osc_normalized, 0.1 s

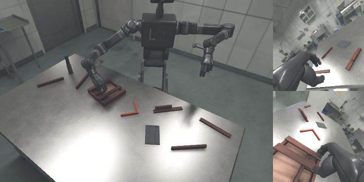R 526 -413 120, -4 4 -100, 70 72 0, 32, tips 15 23 124, 24 70 125, 6 70 125, -10 40 66, -22 39 59. L 489 301 275, 31 -7 -95, -93 20 -31, 36, tips 15 -22 125, 24 -72 125, 7 -73 125, -10 -40 66, -21 -39 60. Base. Camera 1542 -95 1059, -73 -4 -68, -6 100 1

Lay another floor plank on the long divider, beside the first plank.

[-0.008, 0.018, 0.031, 0.002, -0.026, -0.028, 0.33, 0.000, 0.000, 0.000, 0.000, 0.000, 0.000, 0.000, 0.000, 0.000, 0.000, 0.000, 0.000, 0.000, 0.000, 0.000, 0.018, -0.031, -0.031, 0.001, 0.014, 0.028, 0.14, -0.001, 0.025, 0.000, 0.000, -0.026, 0.000, 0.000, -0.025, 0.000, 0.000, 0.000, 0.000, 0.000, 0.000, 0.000, 0.000, 0.000, 0.000]
